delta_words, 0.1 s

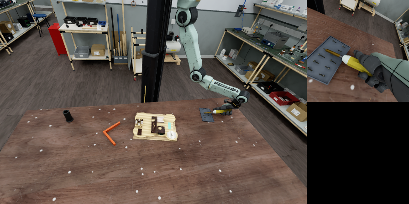R 642 827 744, -11 91 -39, 16 41 90, 0, tips 80 115 95, 29 41 86, 7 39 70, -16 37 60. Base. Camera 1592, 6 68 73, 100 -9 0

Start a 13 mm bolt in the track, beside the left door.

R left 4 away 1 ccw 1t499499501i500501498m500503499r500505499
